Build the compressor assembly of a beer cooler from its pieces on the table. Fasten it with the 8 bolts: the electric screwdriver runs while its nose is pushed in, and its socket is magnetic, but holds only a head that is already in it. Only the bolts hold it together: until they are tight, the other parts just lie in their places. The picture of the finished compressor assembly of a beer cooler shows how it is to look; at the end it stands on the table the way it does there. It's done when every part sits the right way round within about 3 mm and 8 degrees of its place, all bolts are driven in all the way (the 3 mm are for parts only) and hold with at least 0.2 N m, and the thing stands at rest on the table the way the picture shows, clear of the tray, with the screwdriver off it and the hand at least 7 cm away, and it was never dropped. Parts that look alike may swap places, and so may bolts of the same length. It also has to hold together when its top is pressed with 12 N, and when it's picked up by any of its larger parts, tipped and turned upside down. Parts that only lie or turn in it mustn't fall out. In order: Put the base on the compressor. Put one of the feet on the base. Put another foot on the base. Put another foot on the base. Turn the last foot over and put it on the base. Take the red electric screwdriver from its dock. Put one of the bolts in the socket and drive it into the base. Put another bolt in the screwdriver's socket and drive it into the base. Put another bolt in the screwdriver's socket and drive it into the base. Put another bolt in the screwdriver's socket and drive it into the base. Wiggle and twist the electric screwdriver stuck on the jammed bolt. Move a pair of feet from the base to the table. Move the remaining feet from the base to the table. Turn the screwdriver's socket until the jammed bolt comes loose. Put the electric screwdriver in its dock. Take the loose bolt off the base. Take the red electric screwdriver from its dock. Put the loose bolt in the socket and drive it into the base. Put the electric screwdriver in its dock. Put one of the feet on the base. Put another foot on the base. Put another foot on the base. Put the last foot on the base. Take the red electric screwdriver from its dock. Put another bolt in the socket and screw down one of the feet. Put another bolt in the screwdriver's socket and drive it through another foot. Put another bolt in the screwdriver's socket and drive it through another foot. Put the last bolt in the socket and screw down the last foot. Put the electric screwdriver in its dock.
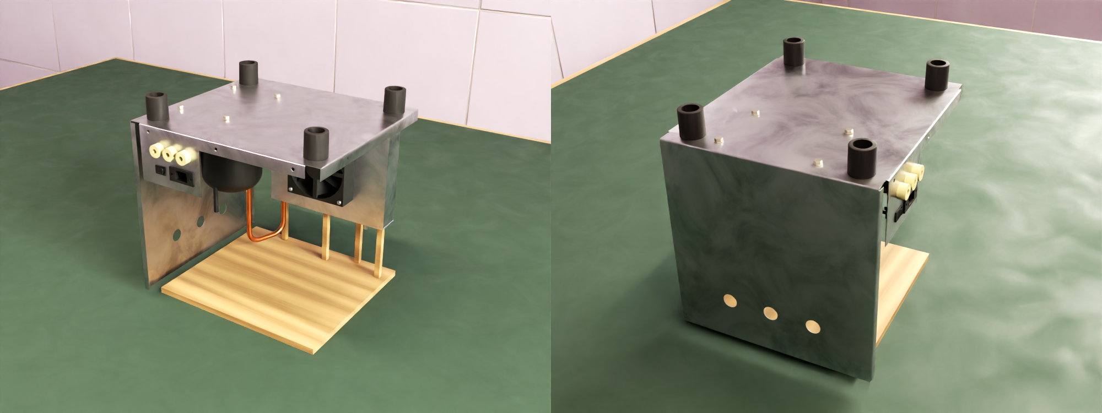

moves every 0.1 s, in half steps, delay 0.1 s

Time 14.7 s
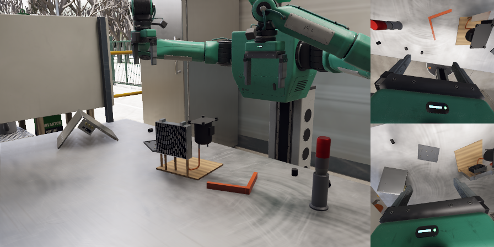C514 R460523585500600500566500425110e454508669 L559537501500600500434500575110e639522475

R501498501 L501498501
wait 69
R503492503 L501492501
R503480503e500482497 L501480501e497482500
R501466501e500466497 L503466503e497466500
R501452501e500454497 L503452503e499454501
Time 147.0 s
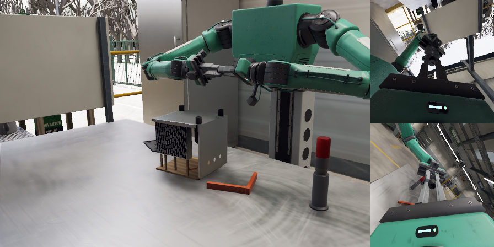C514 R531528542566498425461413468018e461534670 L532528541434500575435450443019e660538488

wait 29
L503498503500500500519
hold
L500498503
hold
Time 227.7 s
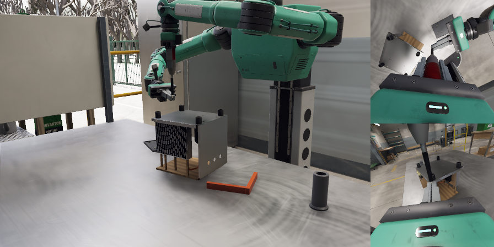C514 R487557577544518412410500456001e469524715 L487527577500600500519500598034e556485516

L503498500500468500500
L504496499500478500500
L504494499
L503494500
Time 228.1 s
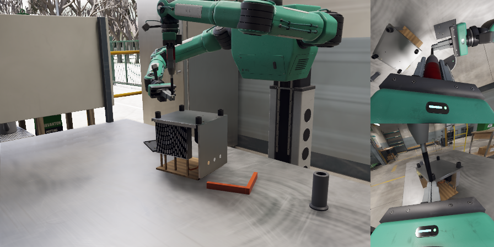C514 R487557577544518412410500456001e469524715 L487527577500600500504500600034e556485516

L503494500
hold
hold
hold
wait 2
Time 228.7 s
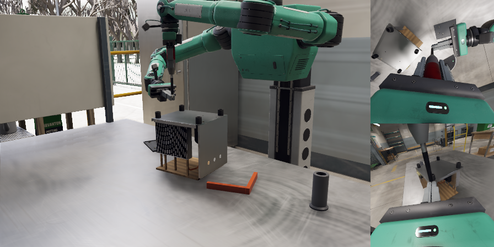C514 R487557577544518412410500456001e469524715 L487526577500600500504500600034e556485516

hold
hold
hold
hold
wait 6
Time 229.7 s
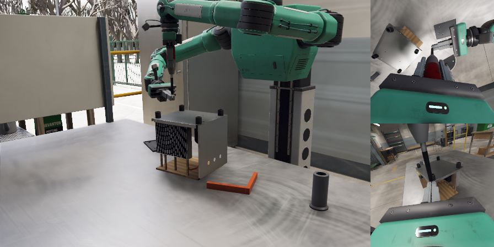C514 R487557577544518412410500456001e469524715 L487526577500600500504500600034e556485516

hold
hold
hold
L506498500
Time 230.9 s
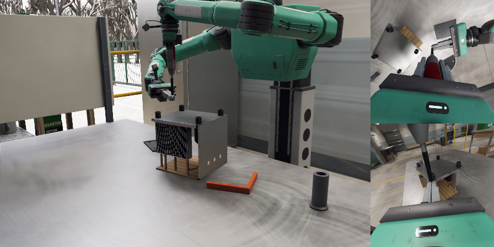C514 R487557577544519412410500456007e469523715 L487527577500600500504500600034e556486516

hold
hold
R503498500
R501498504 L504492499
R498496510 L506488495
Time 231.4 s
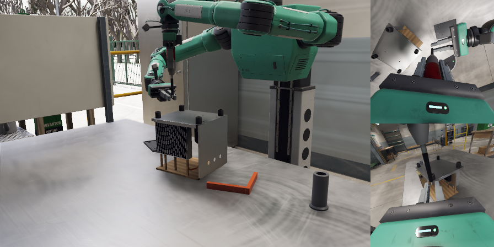C514 R487557577544519412410500456014e469523716 L487527577500600500504500600034e556486516

R495494515 L514484482
R495494521 L523484469
R495494518 L535490450
R496494514 L546496435e547502447
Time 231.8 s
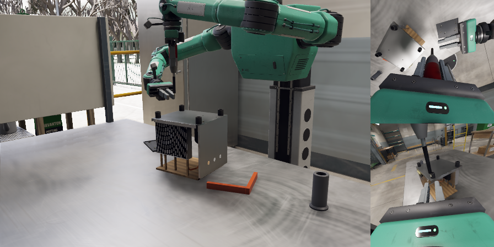C514 R485556581543519412410500456014e471521719 L491525570500600500504500600034e561485510

L553502421
L556506415
R501498501 L557508414
L556508418
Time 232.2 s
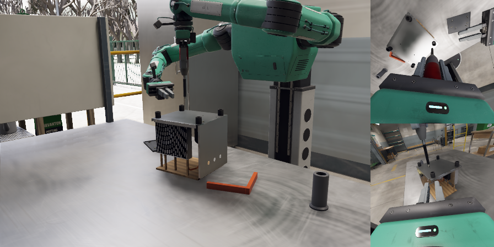C514 R484556582544519412410500456014e471521720 L502526553500600500504500600034e575488497

L554512422e568510453
L549516432
L540518446
L529520463
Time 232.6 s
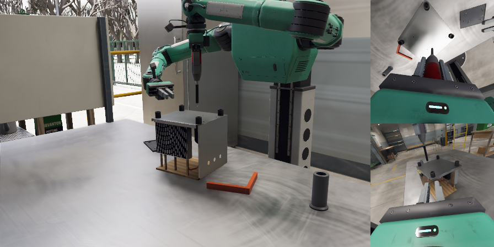C514 R484556582544519412410500456014e471522720 L512530538500600500504500600034e589491487

L515520481
L507518493
L504512499
L503504500
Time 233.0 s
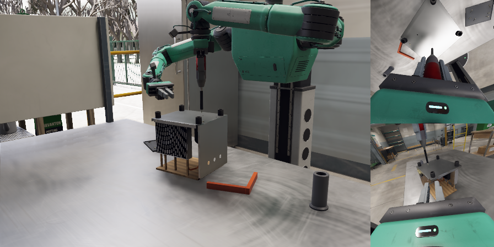C514 R484556582544519412410500456014e471522720 L514535535500600500504500600034e592493486

L503498500
hold
hold
hold
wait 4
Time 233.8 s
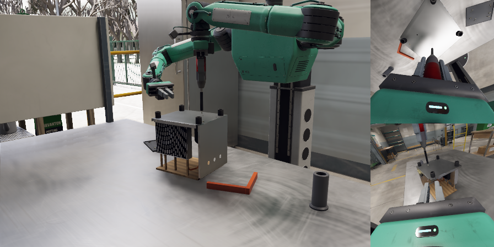C514 R484556582544519412410500456014e471522720 L514535535500600500504500600034e592493486

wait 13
L504498499
hold
L507500499
L507500499
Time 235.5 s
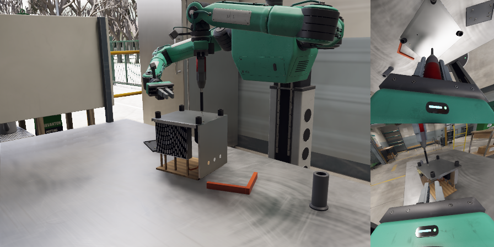C514 R484556582544519412410500456014e471522720 L514535535500600500504500600034e592494486

L507502499
L506502500
L504502502
L504500502
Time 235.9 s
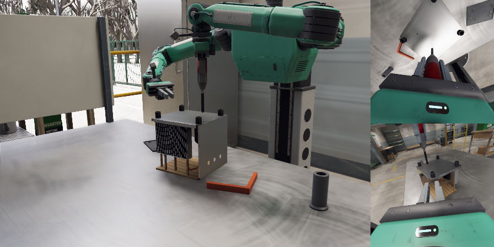C514 R484556582544519412410500456014e471522720 L515536535500600500504500600034e592494485

hold
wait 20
L503498500
L503500500
L503502500
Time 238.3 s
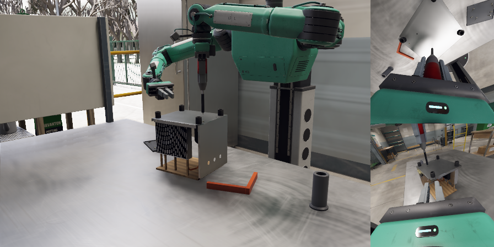C514 R484556582544519412410500456014e471522720 L515537535500600500504500600034e592495485

hold
L504500499
L504500499
L504500499
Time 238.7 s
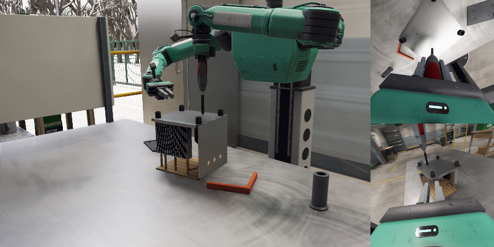C514 R484556582544519412410500456014e471522720 L515538535500600500504500600034e593495485

L506500500
L504498502
L503500503
hold
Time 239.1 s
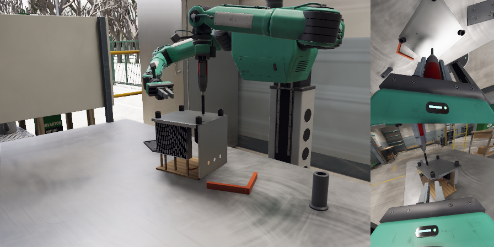C514 R484556582544519412410500456014e471522720 L515538535500600500504500600034e593495485

L501500501
L500500500
L501500499
L503498497
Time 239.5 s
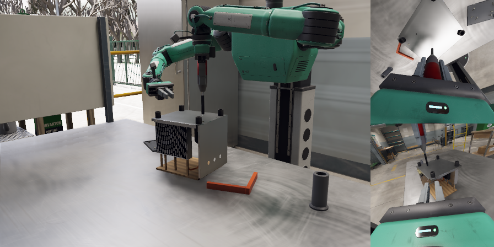C514 R484556582544519412410500456014e471522720 L514538535500600500504500600034e592495486

L504498496
hold
L504498499
L504498502
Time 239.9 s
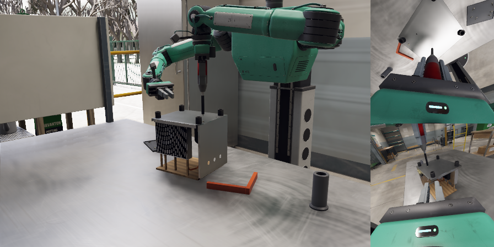C514 R484556582544519412410500456014e471522720 L515538535500600501504499600034e593495485

L503498500
hold
L501498499
hold
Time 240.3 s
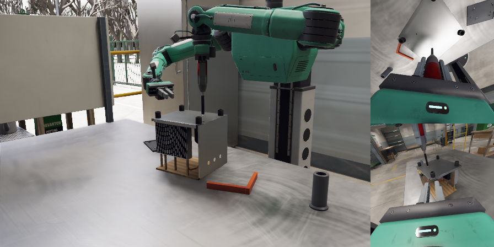C514 R484556582544519412410500456014e471522720 L515538535500600501504499600034e593495485

hold
hold
hold
hold
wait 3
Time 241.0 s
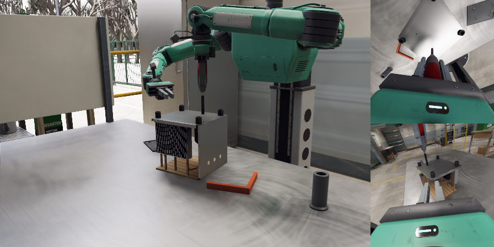C514 R484556582544519412410500456014e471522720 L515538535500600501504499600034e592495485

hold
hold
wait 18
L503500500
L503504500
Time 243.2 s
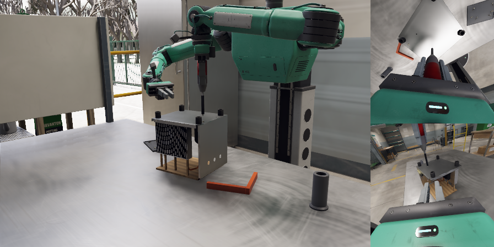C514 R484556582544519412410500456014e471522720 L515538535500600501504499600034e592495485

L503506500
L503508500
L503508500
L503508500
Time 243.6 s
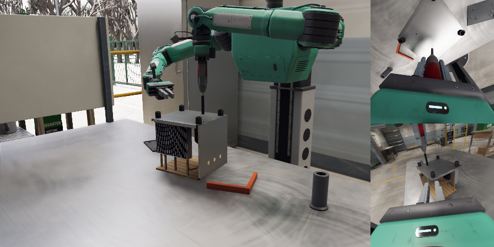C514 R484556582544519412410500456014e471522720 L515539535500600500504500600034e592496485

hold
hold
L503508500
hold
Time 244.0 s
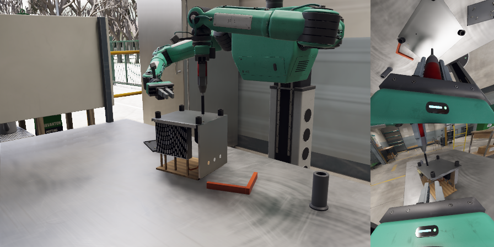C514 R484556582544519412410500456014e471522720 L515539535500600500504500600034e592496485

hold
hold
hold
hold
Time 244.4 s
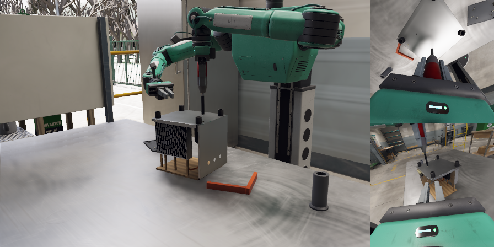C514 R484556582544519412410500456014e471522720 L515539535500600500504500600034e592496485

hold
hold
hold
Le493560507
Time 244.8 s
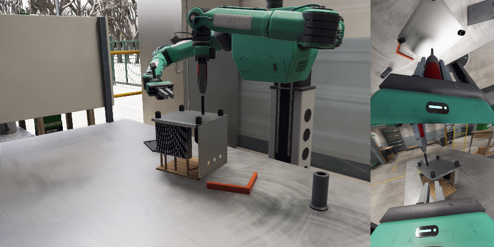C514 R484556582544519412410500456014e471522720 L515539535500600500504500600034e592496485

R501500499501500499500
R501504499504500496500 L503510497
R501506499510502493500
R499508499516506491500
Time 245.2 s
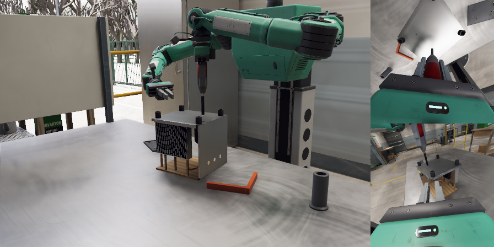C514 R484557582544521412410504456014e470520719 L515540535500600501504499600034e591503486

R499514499521508487500
R497518500526508484500
R496520498529508482500
R496522498531510480500
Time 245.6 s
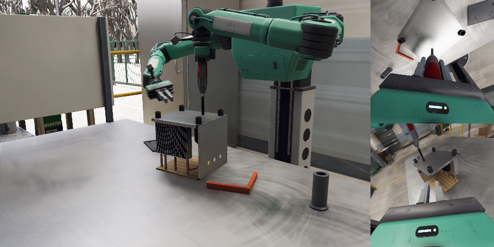C514 R483560582541532415409522464014e468516718 L515540535500600500504500600034e591503486

R497522500531512483500
R497522500531512483500 L503508500
R496522498529514482500
R494522500529514482500
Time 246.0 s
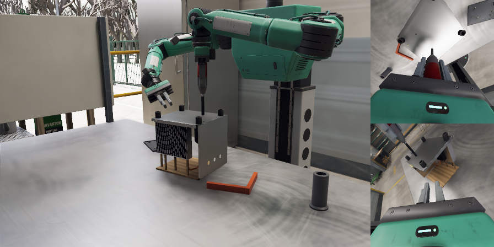C514 R482566582539545419411541479014e465511714 L515540535500600500504500600034e591503486

R496520501531516483500
R496520501531516483505
R496520501529518485500
R494522500531518486500
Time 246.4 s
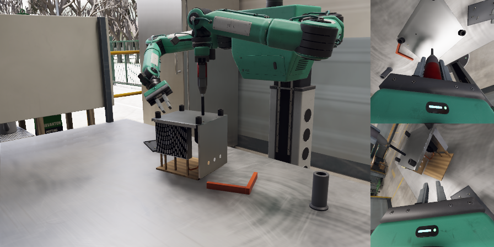C514 R480571582536557426416554501019e462505710 L515540535500600500504500600034e591503486

R494522500529520487500 L503508497
R496522501528520486500
R496520501528522486500
R496520501529522487500
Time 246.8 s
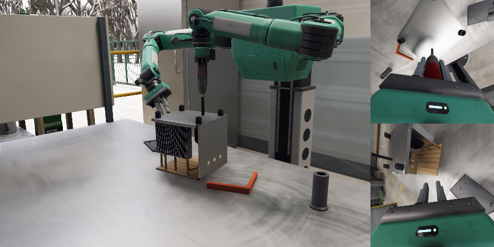C514 R479576582532568434424560525019e459500703 L515540535500600501504499600034e592503486

R494520500528524489500
R493522501528524489500
R494522503526524490500
R496520501526526490500
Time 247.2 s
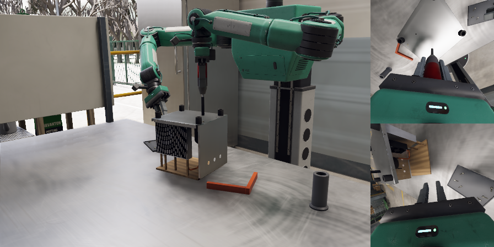C514 R477581583527578443436559549019e457495696 L515540535500600501504499600034e592504486

R496520501527528492500e492490464
R496520501526528493500 Le500504500
R496520501524526494500e494510473
R497518500524528494500 Le501500499
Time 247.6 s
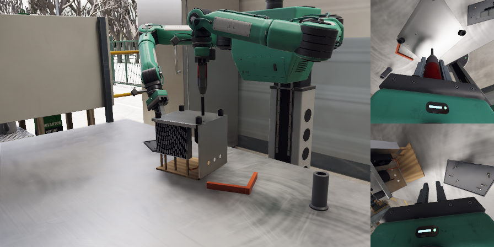C514 R475585583522586454451551571019e455493689 L515540535500600501504499600034e591504486

R497524503524530494500 L503508500
R493514498523530496500
R494518503524530497500
R494518503523530498500e495504464
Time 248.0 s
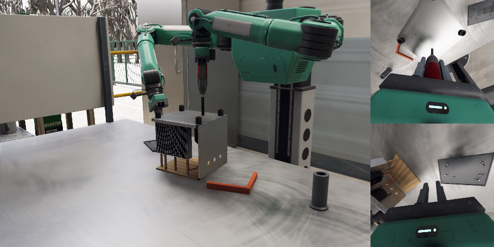C514 R474590583516593466471537588019e454492682 L515540535500600500504500600034e591504486

R494518503521530500500e496522474
R494518503521530500500 L503508500
R494518503521530500500
R494520503521532503500
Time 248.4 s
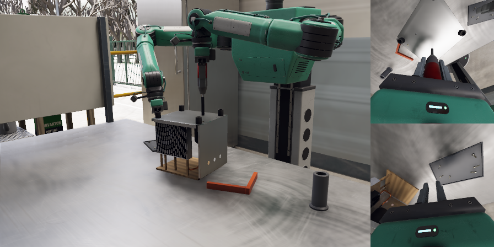C514 R472594584510597478493523597019e453494675 L515540535500600500504500600034e591503486

R494520503520532504500
R494518503520532504500
R494520503518532505500
R496522504517530507500
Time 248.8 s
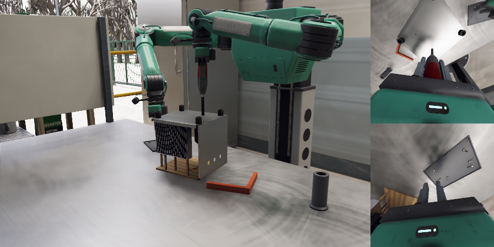C514 R470599584503600492519507598019e453494667 L515540535500600500504500600034e591503486

R497526503514524504500
R499530501511518503500
R501532501507512502500
R500528503504506502500
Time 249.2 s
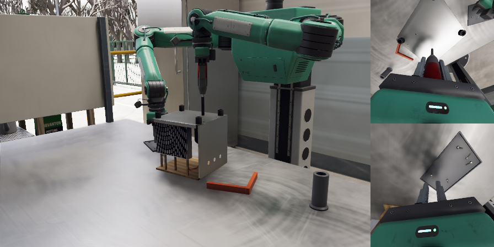C514 R470606585501600499531501595019e453497661 L515540535500600500504500600034e591503486

R501522501
R500514500
hold
R503500500
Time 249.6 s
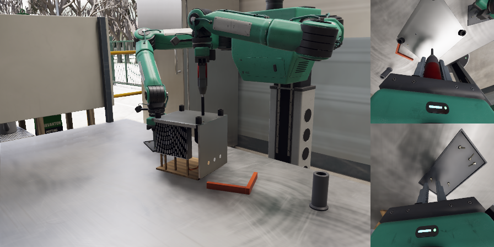C514 R470609585500600500532500595019e454500659 L515540535500600500504500600034e591503486

hold
hold
hold
hold
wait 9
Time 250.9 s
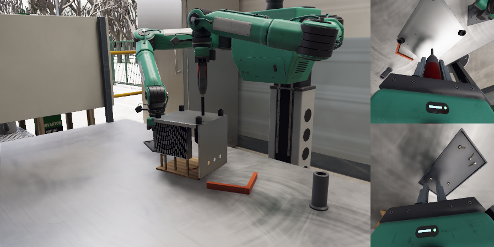C514 R470609585500600500531500595019e454500659 L515540535500600500504500600034e591503486

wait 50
R500498500500502500491
R500500500
R500502500
R500506500
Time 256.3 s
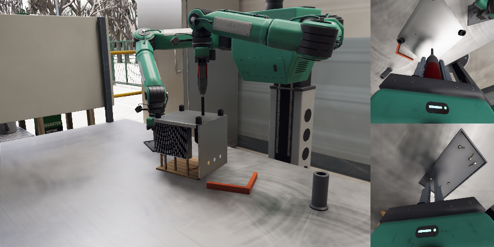C514 R470609585500600500532500595010e454500659 L515540535500600500504500600034e591503486

R500510500
R500510500e501522501
R499508501
R499506501e501518504
